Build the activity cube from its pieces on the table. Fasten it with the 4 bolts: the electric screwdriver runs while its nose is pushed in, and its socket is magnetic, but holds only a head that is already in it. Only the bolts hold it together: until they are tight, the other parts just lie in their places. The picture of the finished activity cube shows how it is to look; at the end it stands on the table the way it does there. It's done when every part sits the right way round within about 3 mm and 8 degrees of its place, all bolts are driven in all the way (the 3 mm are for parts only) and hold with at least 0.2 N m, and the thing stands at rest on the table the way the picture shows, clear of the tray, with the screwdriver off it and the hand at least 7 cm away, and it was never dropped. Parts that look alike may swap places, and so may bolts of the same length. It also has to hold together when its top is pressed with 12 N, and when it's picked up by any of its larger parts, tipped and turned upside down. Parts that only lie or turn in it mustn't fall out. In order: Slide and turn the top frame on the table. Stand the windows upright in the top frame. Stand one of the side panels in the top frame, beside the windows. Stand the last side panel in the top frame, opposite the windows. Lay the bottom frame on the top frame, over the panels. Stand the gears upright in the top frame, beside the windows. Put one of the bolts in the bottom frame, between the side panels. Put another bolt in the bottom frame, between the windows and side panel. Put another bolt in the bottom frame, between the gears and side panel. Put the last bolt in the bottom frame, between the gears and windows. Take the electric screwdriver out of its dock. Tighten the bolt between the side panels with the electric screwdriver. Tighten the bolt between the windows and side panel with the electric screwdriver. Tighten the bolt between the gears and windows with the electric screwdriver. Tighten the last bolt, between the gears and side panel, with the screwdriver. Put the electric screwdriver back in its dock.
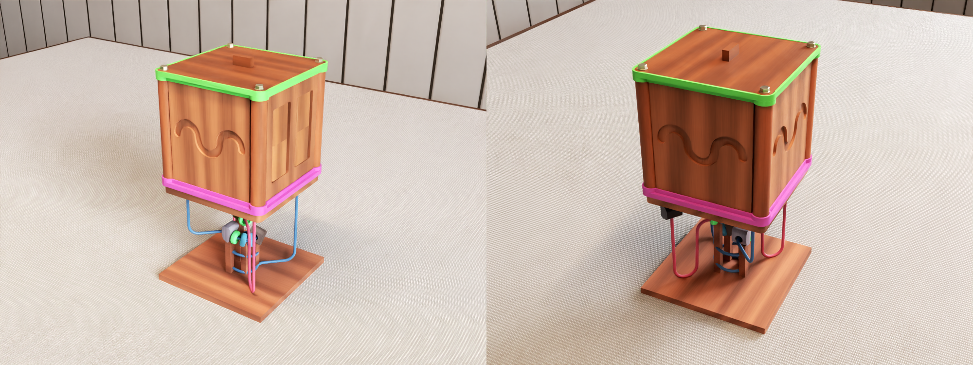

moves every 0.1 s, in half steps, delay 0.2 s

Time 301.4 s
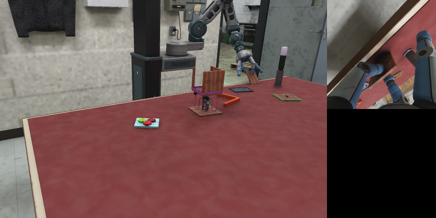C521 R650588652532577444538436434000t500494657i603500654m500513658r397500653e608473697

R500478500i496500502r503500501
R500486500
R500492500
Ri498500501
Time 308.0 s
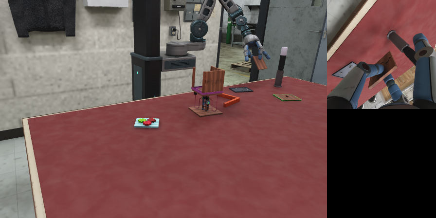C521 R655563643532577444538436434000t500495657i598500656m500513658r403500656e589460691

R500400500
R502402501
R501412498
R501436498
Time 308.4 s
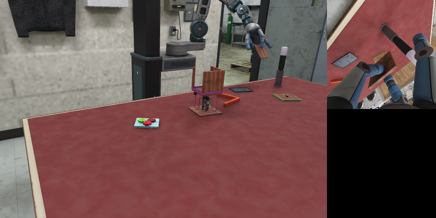C521 R655543643532577445538436434000t500495657i598500656m500513658r403500656e576457691

R501460498
R500480500
hold
hold
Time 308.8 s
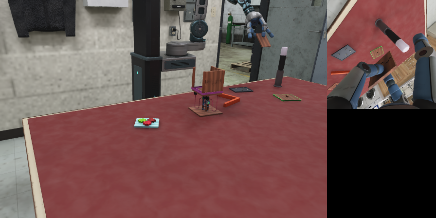C521 R655529643532577445538436433000t500495657i598500656m500513658r403500656e570457691

hold
Re504500512
R501500498 B500500498
R499500494498502499500 B502500493
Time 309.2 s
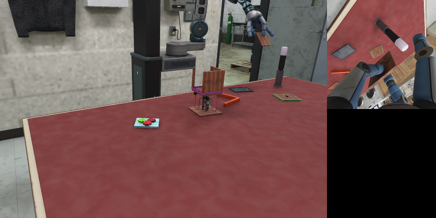C521 R655528643532577444538436434000t500495657i598500656m500513658r403500656e570457691

R499500484498504499500 B503500485
R498500474500506500500 B505500478
R495498469500506500500 B506500472
R495500472500506500500 B507500466
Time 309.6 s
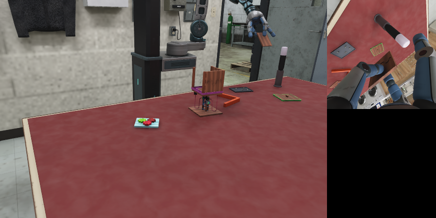C521 R655528639530576443536435433000t500495657i598500656m500513658r403500656e572457692

R494500474500506500500 B509500460
R491500474500506500500 B510500454
R492502477500504500500 B511499449
R490500476500504500500 B512499444
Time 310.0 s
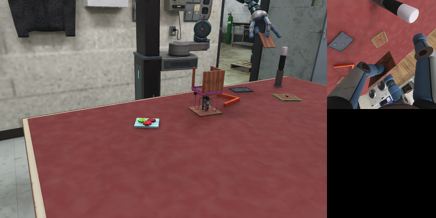C521 R652528618520576438524435428000t500495657i598500656m500513658r403500656e579457686

R491500479500504500500 B513499440
R491500481500504500500 B515499436
R489500485500504500500 B516499432
R490500486500504500500 B516499428
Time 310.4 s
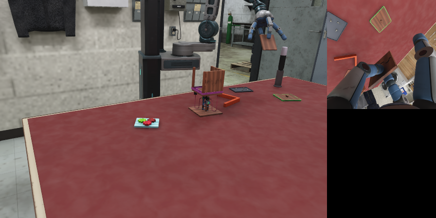C521 R645528596509576436510435424000t500495657i598500656m500513658r403500656e586457675

R489500485500504500500 B516499425
R488500486500504500500 B517499423
R491500491 B518499421
R492500494500502500500 B518498419
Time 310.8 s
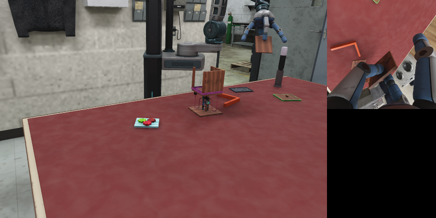C521 R628528566490576436488435425000t500495657i598500656m500513658r403500656e594457661

R492500494500502500500 B518498417
R493500495500502500500 B518498418
B518498419
R502498501 B518498420
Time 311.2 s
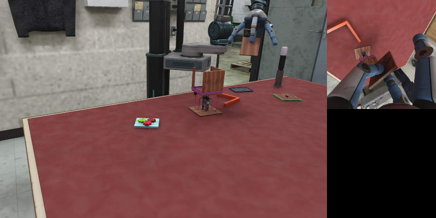C521 R604528543473576441468435430000t500495657i598500656m500513658r403500656e597457644

R503498500 B517498422
R506500502500498500500 B517498424
R506500502 B517498425
R509500501500498500500 B516498428
